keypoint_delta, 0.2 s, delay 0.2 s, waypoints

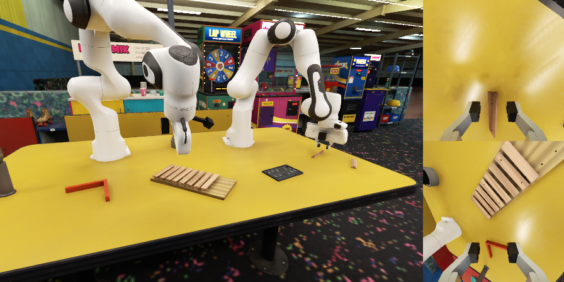R -107 202 645, -15 88 45, 26 47 -84, 38. L 609 362 1070, 0 100 0, 68 0 -74, 36. Camera 401, 0 30 95, 100 -1 0

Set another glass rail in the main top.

R499500499501500501501500501 L499525502500499497500500497
